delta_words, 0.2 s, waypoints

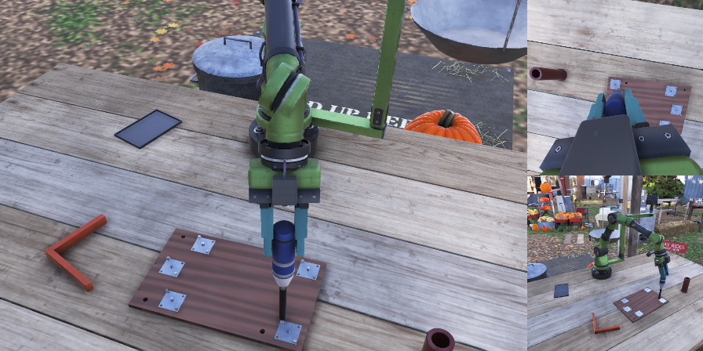R 23 539 498, 0 94 -35, -100 1 2, 34. Camera 1502, -1 64 77, 100 1 0

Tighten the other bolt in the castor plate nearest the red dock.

R up 1 close 34
